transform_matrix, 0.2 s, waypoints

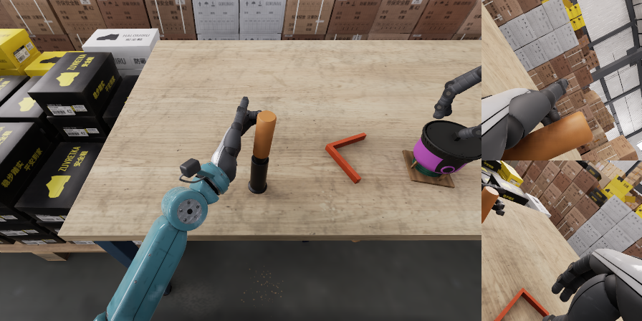R 478 -345 253, 19 9 -98, 89 41 21, 29, tips 15 25 124, 24 69 125, 6 69 125. L 524 -66 192, 17 -95 27, -98 -15 10, 0, tips 64 -96 80, 23 -80 105, 5 -84 111. Base. Head 0 50. Camera 187 0 500, 64 0 -77, 0 -100 0
right matrix: -0.419 0.889 0.186 0.478 0.908 0.410 0.088 -0.345 0.002 0.206 -0.978 0.253; gripper: 0.029; thumb: 0.015 0.025 0.124; index: 0.024 0.069 0.125; middle: 0.006 0.069 0.125
left matrix: 0.057 -0.983 0.174 0.524 0.282 -0.151 -0.947 -0.066 0.958 0.103 0.269 0.192; gripper: 0.000; thumb: 0.064 -0.096 0.080; index: 0.023 -0.080 0.105; middle: 0.005 -0.084 0.111
base: 0.000 0.000 0.000
head: 0.001 0.871

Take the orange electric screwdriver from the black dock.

right matrix: -0.419 0.888 0.187 0.478 0.908 0.410 0.089 -0.345 0.002 0.207 -0.978 0.253; gripper: 0.030; index: 0.024 0.069 0.126
left matrix: 0.056 -0.983 0.174 0.513 0.276 -0.152 -0.949 -0.079 0.960 0.101 0.263 0.197; index: 0.022 -0.080 0.105
